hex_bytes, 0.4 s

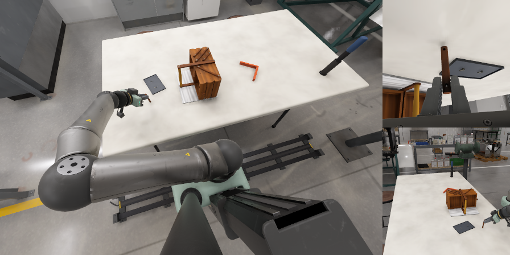R -260 584 447, 34 70 63, -88 0 48, 12. Base. Camera 662, 0 91 40, 100 0 0

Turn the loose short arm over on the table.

88C7FA80F83851783CE77800800800
